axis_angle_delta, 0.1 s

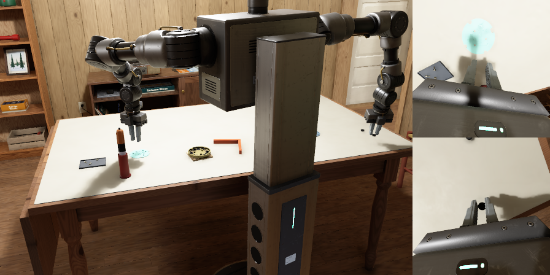R 97 -727 819, 25 -18 -95, -54 -84 2, 17. L 557 281 857, 0 0 -100, -82 -58 0, 21. Base. Camera -957 743 1509, 81 -44 -39, -49 -87 -3

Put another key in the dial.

right position: 2.4 4.9 0.9; rotation: 0.02 0.31 0.95 9.6; gripper: 1.2
left position: 0.1 0.0 0.0
base: 0.0 0.0 0.0
